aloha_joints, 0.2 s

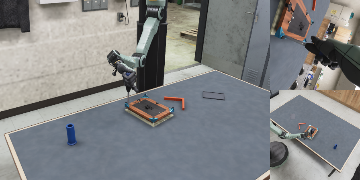R joints 33 35 82 57 -74 -132, 796 -245 188, 90 -22 -38, 20 98 -7, 0, tips 81 114 94, 28 40 87, 7 36 71, -16 37 60. Torso joints 537. Base. Camera 2132 -265 836, -90 5 -44, 5 100 1
[0.571, 0.606, 1.438, 0.992, -1.293, -2.306, 0.00, 0.081, 0.114, 0.094, 0.028, 0.040, 0.087, 0.007, 0.036, 0.071, -0.016, 0.037, 0.060, 0.537, 0.000, 0.000, 0.000]

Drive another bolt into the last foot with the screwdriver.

[0.571, 0.606, 1.438, 0.988, -1.299, -2.305, 0.00, 0.079, 0.115, 0.096, 0.028, 0.041, 0.080, 0.007, 0.041, 0.069, -0.016, 0.039, 0.058, 0.537, 0.000, 0.000, 0.000]
